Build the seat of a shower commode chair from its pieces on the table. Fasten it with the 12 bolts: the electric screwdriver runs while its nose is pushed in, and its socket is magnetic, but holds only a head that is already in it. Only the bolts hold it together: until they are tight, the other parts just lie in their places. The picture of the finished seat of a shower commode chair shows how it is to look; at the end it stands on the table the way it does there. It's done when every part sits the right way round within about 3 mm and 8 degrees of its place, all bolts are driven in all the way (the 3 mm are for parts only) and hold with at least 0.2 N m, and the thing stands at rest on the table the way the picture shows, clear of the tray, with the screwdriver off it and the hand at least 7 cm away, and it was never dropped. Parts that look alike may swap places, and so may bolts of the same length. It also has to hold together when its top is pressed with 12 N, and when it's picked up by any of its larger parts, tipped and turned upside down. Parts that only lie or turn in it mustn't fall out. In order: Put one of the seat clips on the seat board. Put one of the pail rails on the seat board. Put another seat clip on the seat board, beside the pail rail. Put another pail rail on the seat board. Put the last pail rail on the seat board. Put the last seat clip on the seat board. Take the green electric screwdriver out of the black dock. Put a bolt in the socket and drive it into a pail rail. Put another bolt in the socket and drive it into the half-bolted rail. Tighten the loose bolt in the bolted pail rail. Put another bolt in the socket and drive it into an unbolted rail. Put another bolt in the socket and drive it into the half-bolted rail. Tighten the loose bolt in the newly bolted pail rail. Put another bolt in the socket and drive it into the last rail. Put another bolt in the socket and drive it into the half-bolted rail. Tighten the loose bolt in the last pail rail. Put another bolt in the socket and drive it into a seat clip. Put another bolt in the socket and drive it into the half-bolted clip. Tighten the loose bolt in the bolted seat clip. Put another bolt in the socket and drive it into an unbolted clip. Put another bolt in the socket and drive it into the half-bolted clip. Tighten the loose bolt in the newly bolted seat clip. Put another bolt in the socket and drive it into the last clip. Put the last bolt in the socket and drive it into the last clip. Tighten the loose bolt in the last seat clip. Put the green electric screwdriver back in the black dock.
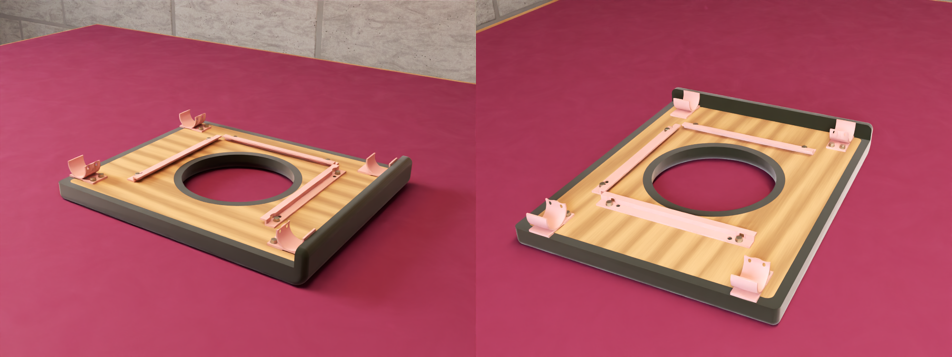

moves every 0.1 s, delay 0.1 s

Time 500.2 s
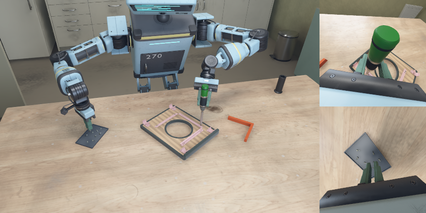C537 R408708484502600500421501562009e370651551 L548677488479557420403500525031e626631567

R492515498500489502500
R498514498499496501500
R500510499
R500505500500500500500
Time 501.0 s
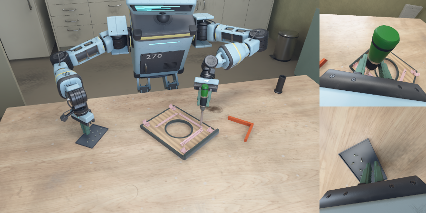C537 R407714483501600500418500557009e370652551 L548677488479557420403500525031e626631567

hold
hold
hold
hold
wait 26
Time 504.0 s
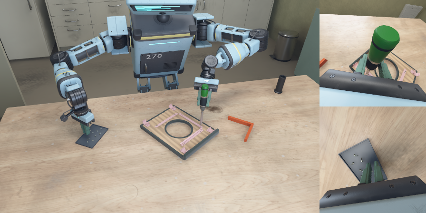C537 R407714483501600500418500557009e370652551 L548677488479557420403500525031e626631567

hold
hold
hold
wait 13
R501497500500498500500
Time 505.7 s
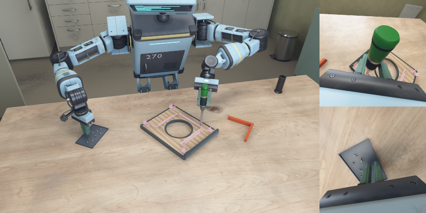C537 R407714483501600500418500557009e370652551 L548677488479557420403500525031e626631567

R502494500500495500500
R507493500500485500500
R512493500500473500500
R515493499500466500500
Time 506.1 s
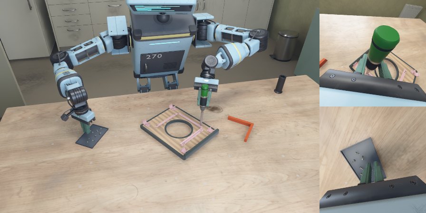C537 R409712483500600500410500543009e371652550 L548677488479557420403500525031e626631567

R515492499500464500500
R515494499499465500500
R514497500499468500500
R509505500500478500500
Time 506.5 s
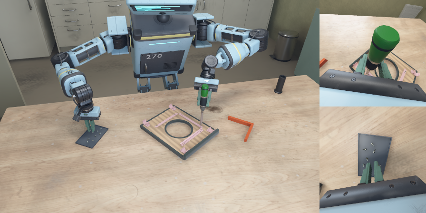C537 R416709483500600499401500486009e373652547 L548677488479557420403500525031e626631567

R504512500500490500500
R500513501500497500500
R500509501
R500505500
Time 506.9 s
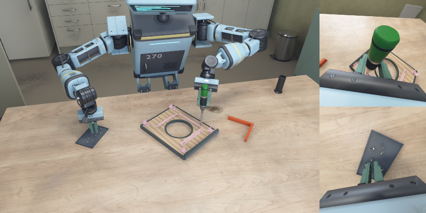C537 R417713483500600499403500477009e374654547 L548677488479557420403500525031e626631567

hold
hold
hold
hold
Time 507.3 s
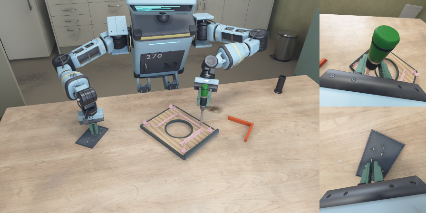C537 R417714483500600499403500477009e374654547 L548677488479557420403500525031e626631567

hold
hold
hold
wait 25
R500500500500501500500
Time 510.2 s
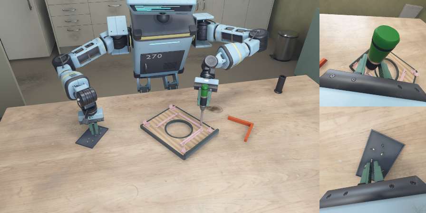C537 R417714483500600499403500477009e374654547 L548677488479557420403500525031e626631567

R501502500500505500500 L499501500
R502504500501508500500 L499502500
R502505500e501499498 L500502500
R501505501500502500500 L500501500
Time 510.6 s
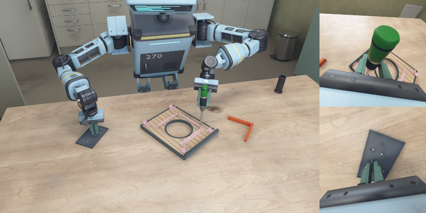C537 R418716483500600500401500485009e374654546 L547678488479557420403500525031e626632567

R500504501
R500503500 L500500501
R500503499 L500501501
L501502501
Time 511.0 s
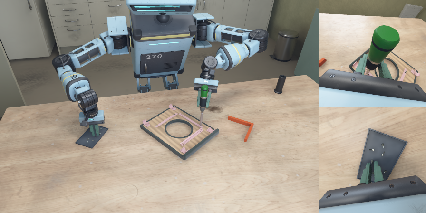C537 R418717483500600500401500485009e374654546 L547679488479557420403500525031e626632567

L500502500
L500502500
hold
hold
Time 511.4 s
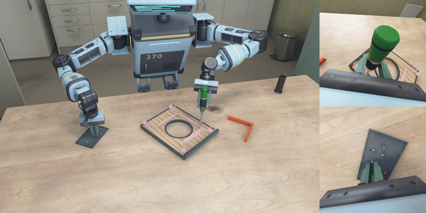C537 R418717483500600500401500485009e374654546 L548680488479557420403500525031e626633567

R500500500500500500491 L500499500
hold
hold
hold
